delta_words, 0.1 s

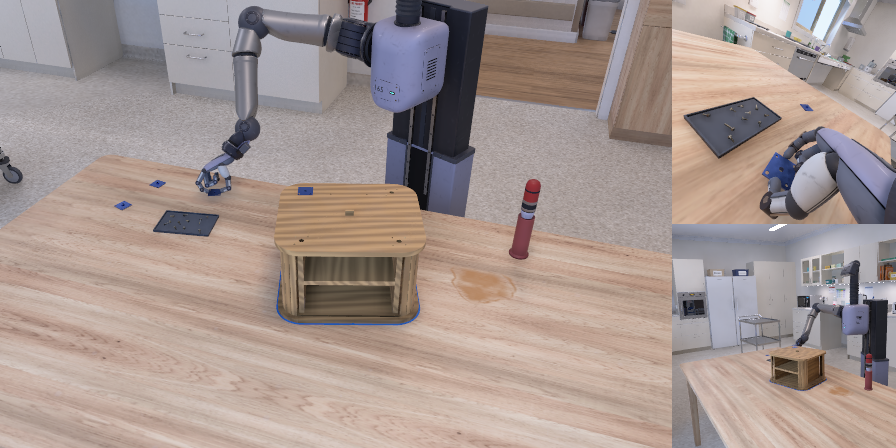R -327 884 1457, 4 89 -45, -100 0 -7, 18, tips 14 18 91, 14 60 91, 5 38 53, -8 36 47. Base. Camera 912, 0 56 83, 100 -1 0

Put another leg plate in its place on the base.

R right 22 up 32 near 12 ccw 4 close 15t500506498i501494498m500500500r500500500 B500500500
